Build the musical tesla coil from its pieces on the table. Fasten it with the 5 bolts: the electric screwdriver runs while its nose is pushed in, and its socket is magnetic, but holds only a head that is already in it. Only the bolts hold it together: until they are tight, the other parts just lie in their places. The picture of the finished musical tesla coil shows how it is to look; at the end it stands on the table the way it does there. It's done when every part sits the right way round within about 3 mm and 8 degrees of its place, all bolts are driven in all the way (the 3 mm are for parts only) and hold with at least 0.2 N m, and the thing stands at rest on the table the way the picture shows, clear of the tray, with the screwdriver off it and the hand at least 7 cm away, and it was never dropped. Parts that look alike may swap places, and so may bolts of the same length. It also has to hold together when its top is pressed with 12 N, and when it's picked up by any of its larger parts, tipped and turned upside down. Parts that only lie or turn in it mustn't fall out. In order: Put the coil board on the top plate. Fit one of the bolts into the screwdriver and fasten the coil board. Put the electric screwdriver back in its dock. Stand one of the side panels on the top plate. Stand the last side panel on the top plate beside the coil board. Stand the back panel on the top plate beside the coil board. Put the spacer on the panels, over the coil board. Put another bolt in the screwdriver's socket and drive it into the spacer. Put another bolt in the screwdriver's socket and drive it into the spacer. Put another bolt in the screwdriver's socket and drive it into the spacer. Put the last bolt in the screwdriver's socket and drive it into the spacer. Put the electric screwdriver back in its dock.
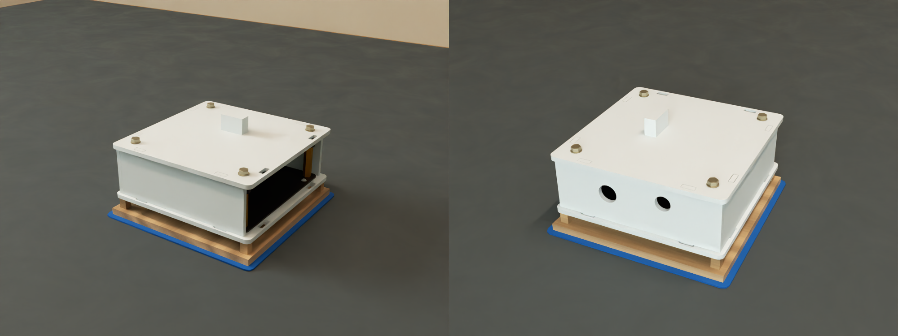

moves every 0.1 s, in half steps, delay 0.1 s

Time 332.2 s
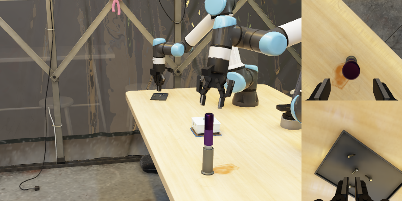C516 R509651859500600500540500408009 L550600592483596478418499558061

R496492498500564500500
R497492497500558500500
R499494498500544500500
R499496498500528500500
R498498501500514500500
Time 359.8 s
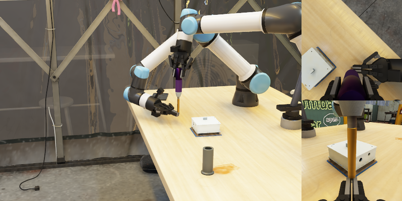C516 R527649722580520443442500418002 L529600719482595476418499557032

hold
L500500500
L502494499
hold
hold
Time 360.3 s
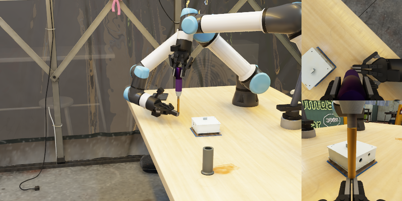C516 R527648721580520443442500418002 L529599719481595476418498557032

L500500500
hold
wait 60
R500500500500500500514
R500500500500500500507
hold
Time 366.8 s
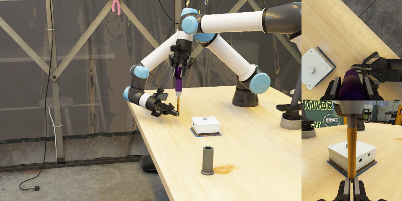C516 R527648721580520444442500418020 L529600719482595476418499557032

hold
hold
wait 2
R492498506
R479494515
R463490531503500500500
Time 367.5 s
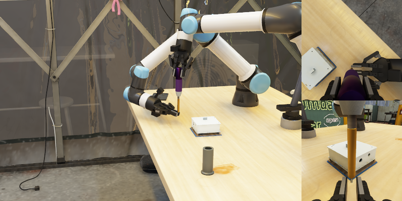C516 R526648722580520444442500418013 L529600719482595476418499557032

R454488547507500502500
R458488568514502504500 L503488500
R469490584525504508500 L509476498
R483492594532508510500 L532474494
R491494597536508511500 L561484488
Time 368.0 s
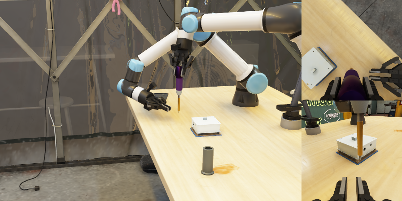C516 R516645737578528445441507420013 L530597718482595476418499557032

R497496598539508512500 L582492482
R498496599540510513500 L595496479
R498496599540512516500 L600496478
R498494596537514516497 L597496478
R498494599537514516500 L588500480
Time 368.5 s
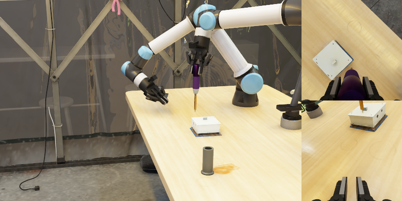C516 R515644764568555451431526433013 L552595714481595477418498558032

R498496602537516516500 L577508482
R497496598536516517500 L551518488
R497496598536518517500 L525524495
R497496598534520518500 L507520499
R495496599534520518500
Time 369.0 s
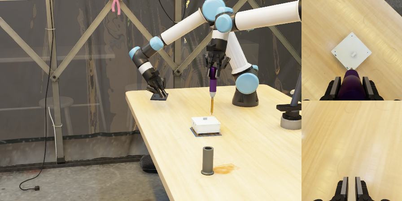C516 R514643792552577463417534455010 L569599709482595476418498557032

R495494599532520520500
R495494599530522519500
R496492600528522521500
R498494599528522521500
R496494600529524522500
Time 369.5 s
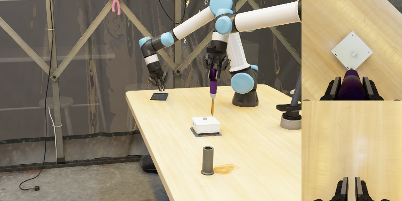C516 R513641819531592477405527483010 L569600710482595476418499557032

R497494598527524522500
R495494599524524525500
R494498595522524526500
R495516578518520521500
R496538554515514514500
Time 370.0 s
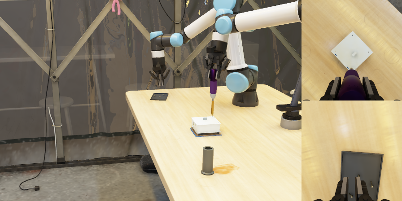C516 R512640846507600495401507511010 L569600710482595476418499557032

R498546528509508508500
R501540510
R500524500501500502500
hold
hold
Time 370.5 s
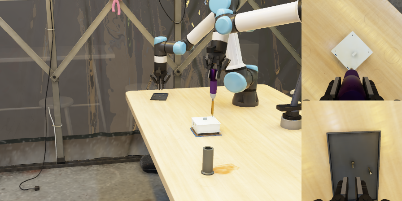C516 R511649854500600501402500518010 L569600710482595476418499557032

R500500500
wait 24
L500500500
L500502500
L500504500
L500504500
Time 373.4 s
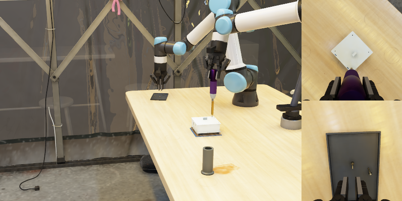C516 R511649854500600501402500518010 L569600710482595476418499557032

L500502500
L500502500
hold
L500500500
L501500502
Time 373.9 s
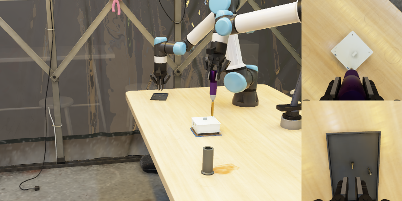C516 R511649854500600501402499518010 L569602710482595476418499557032

L501502502
hold
hold
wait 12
L502502499
L502506496
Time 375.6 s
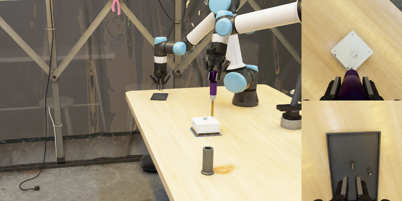C516 R511649854500600501402499518010 L569602710482595476418499557032

L502508496
L502508499
hold
L500508500
L502510499
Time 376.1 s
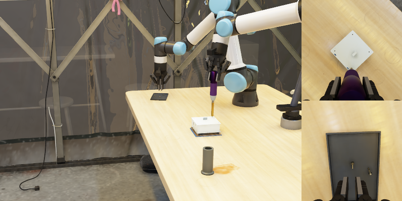C516 R511649854500600501402499518010 L569603709481595477418498557032

hold
L502508499
hold
hold
hold
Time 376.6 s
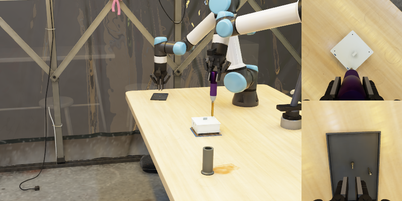C516 R511649854500600501402499518010 L569603709481595477418498557032

hold
L500510497
hold
hold
L502510499
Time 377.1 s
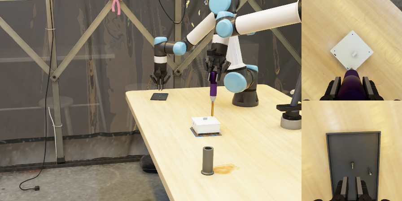C516 R511649854500600501402499518010 L569603709481596477418498557032

hold
hold
hold
hold
hold
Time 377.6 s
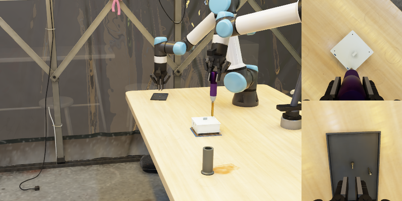C516 R511649854500600501402499518010 L569603709481596477418498557032

L502510499
hold
hold
hold
hold
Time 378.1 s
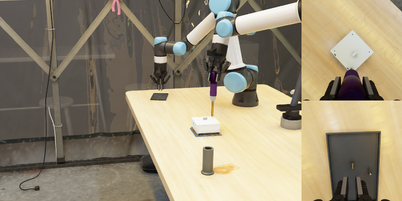C516 R511649854500600501402499518010 L569603709481595477418498557032

hold
hold
hold
hold
hold
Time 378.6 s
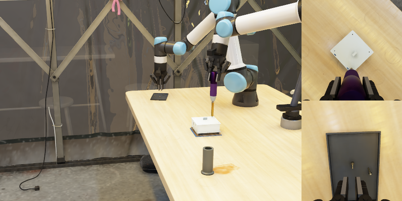C516 R511649854500600501402499518010 L569603709481595477418498557032

hold
hold
hold
hold
hold
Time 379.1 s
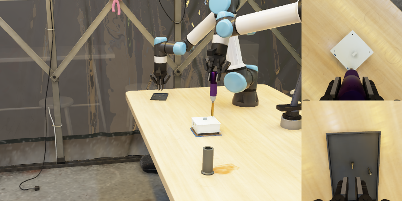C516 R511649854500600501402499518010 L569603709481595477418498557032

hold
hold
hold
hold
hold
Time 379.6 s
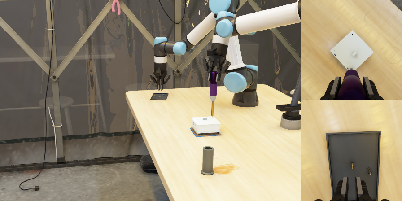C516 R511649854500600501402499518010 L569603709481595477418498557032

hold
hold
hold
hold
hold
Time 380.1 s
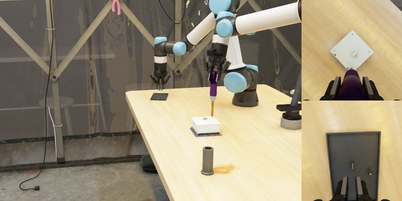C516 R511649854500600501402499518010 L569603709481595477418498557032

hold
hold
hold
hold
hold
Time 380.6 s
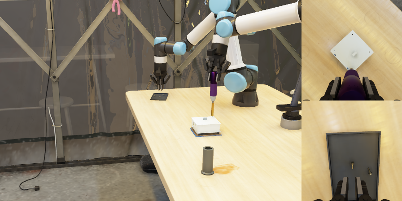C516 R511649854500600501402499518010 L569603709481595477418498557032

hold
hold
hold
hold
hold
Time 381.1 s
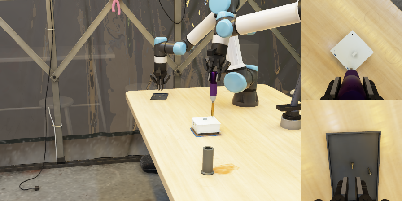C516 R511649854500600501402499518010 L569603709481595477418498557032

L502512499
hold
hold
hold
hold
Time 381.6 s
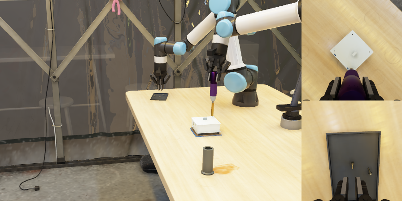C516 R511649854500600501402499518010 L569603709481595477418498557032

hold
hold
hold
hold
hold
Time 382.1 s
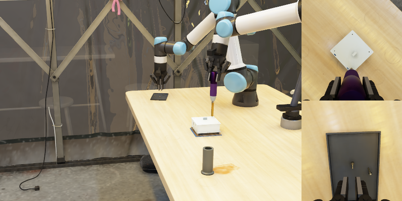C516 R511649854500600501402499518010 L569603709481595477418498557032

hold
L500508497
L500504497
L502502499
L502500499
